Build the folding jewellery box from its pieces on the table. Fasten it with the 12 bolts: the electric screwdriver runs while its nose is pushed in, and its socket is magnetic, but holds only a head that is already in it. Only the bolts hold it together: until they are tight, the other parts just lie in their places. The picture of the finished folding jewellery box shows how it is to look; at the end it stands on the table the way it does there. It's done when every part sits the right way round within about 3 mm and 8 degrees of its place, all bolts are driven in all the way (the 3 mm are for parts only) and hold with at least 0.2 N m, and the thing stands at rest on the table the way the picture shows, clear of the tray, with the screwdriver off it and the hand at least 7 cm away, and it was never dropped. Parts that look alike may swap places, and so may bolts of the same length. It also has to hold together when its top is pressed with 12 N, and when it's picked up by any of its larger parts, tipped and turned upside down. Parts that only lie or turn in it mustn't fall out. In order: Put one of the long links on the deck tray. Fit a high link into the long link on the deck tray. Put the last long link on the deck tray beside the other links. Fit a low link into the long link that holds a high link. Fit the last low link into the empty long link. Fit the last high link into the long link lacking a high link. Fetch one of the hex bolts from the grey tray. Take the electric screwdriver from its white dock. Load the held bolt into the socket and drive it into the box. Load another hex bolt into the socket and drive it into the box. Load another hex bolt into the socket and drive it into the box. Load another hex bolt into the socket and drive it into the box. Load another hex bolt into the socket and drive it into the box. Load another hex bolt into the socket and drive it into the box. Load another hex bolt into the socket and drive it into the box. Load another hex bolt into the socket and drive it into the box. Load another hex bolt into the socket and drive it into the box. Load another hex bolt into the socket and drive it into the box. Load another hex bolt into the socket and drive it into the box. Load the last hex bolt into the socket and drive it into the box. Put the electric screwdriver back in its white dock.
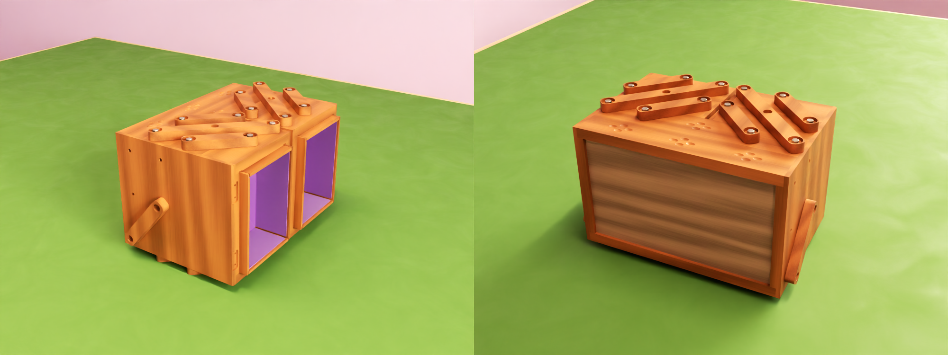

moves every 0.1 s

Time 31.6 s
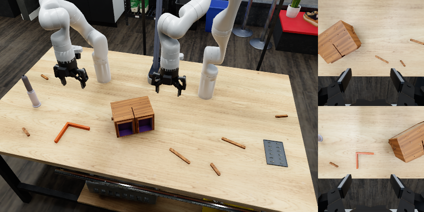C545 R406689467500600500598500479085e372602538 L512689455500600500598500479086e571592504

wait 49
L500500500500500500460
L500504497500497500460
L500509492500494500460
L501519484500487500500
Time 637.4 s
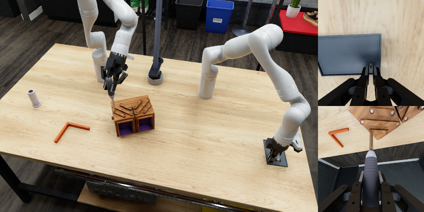C545 R446688463472575440590499457028e415589553 L637760418499600500481500402009e601624461

hold
R500500500
hold
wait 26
L500502500500500500495
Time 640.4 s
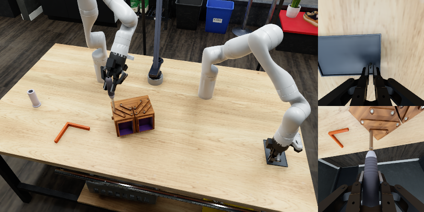C545 R446689463472575440590499457028e415589552 L637760418499600500480500402009e601624461

hold
hold
L500499500
R500500500
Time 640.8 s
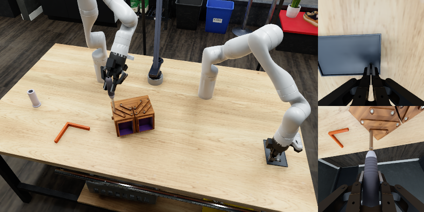C545 R446689463472575440590499457028e415589552 L637760418499600500481500402002e601624461

R500503500
R500505501 L501503500
R500506501
R500508501 L500502501
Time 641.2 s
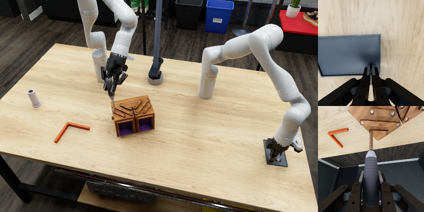C545 R446690463472575440590499457028e415589552 L638760418500600500480500402002e601624461

R500508500
R500508501 L500500500
L500494500
L499485500500502501500
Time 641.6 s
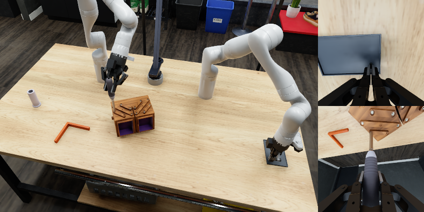C545 R446690464472575440590499457028e416589552 L637759418499600500480500402002e601624461

L494470501500510504500
R500507500 L488461504501519508500
L484459506501525512500e525484528
L481462507500528514500e538489531
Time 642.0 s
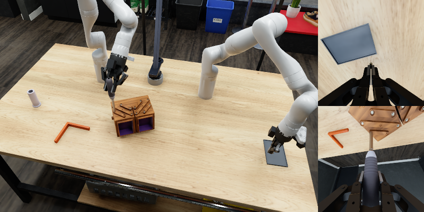C545 R447690464472575440590499457028e416589552 L632743420487599503452496412002e605617470

L481465508498528515500e540493531
R500507500 L480467508497528515500e535498526
L480470509496527515500e530500522
R500508500 L477473510495526515500
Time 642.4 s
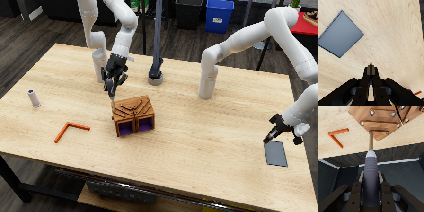C545 R447690464472575440590499457028e416589551 L622728423469595506423478439002e619615481

L475477511494526516500
L472480511492527516500
R500508501 L470484512491527517500
L467486513490526517500
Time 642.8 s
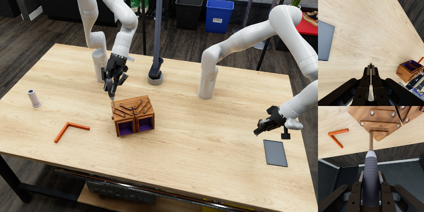C545 R447691464472575440590499457028e416589551 L610720428451587510414454477002e625615487

L467489514488524518500
R500508501 L465491513487524518500e521509511
R500509501 L465494514486523518500
L463494514485522518500
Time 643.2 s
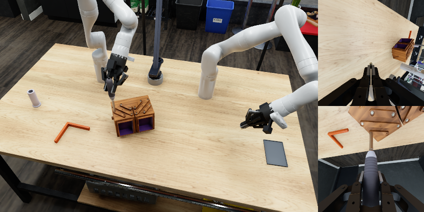C545 R447691464472575440590499457028e416589551 L595716434435575514428434519002e633618491

R499509500 L463495515484521518500
R500509500 L460497516482520519500
L461498516481519519500
L461500516481518519500
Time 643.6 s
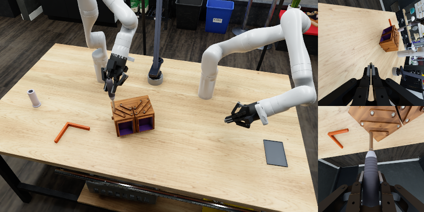C545 R447691464472575440590499457028e416589551 L577714440422560517458429556002e642624494

L460500515481516519500
L461500515480514519500
L461499516478513519500
L463499517478512518500
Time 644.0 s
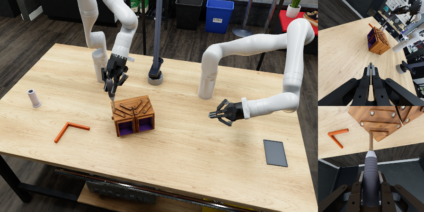C545 R447691464472575440590499457028e416589551 L560714447412543519491445583002e652636494

L463499517478511518500
L463499517477509519500e526549498
L461500516477508519500
L460500515478507518500
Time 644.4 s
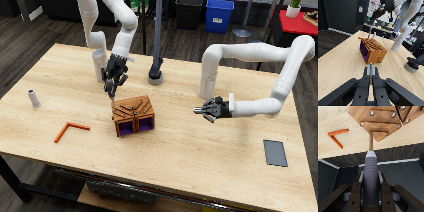C545 R447691464472575440590499457028e416589551 L543713454405524521515478596002e662655493

L459501514480505516500
L459503512485503512500
L464504510492502507500
L474504507497500503500
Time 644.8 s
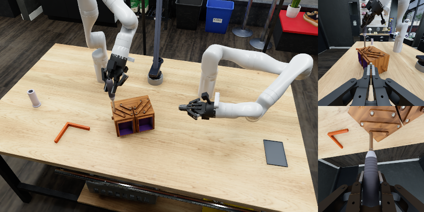C545 R447691464472575440590499457028e416589551 L527714459403514522522499598002e664674485

L485503503
hold
L499502500
hold
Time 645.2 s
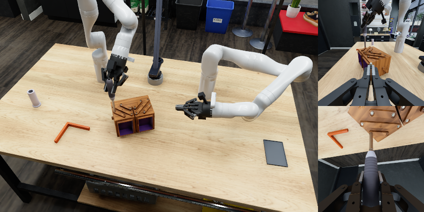C545 R447691464472575440590499457028e416589551 L525715460403514521521499598002e663676484

hold
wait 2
R499505501
R499500501
R500490501
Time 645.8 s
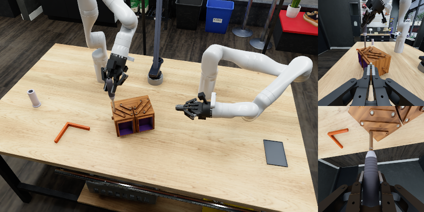C545 R446690464472575440590499457028e416589552 L525715460403514521521499598002e663676484

R503478501
R512467499
R528472498500500500500
R540483497
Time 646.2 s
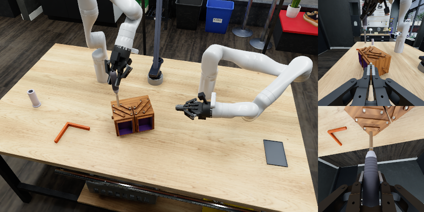C545 R455679463473575440590498457028e415589554 L525715460403514521521499598002e663676484

R548488496
R549490496500500501500
R550491496
R549491496499500501500e532516467
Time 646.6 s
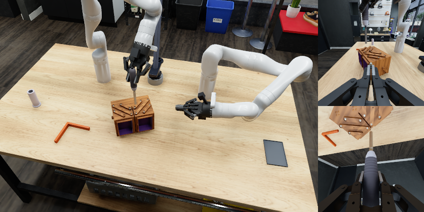C545 R476675462472575440590499457028e426593540 L525715460403514521521499598002e663676484

R548492496
R547492496500500501500
R548492496
R548492495
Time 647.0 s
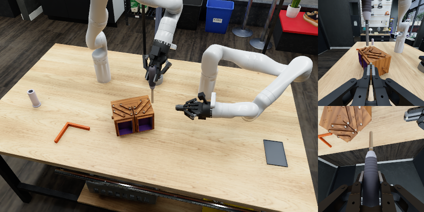C545 R497671461471575441590500457028e442601529 L525715460403514521521499598002e663676484

R548491495
R547492496
R544495497
R536498497499500501500
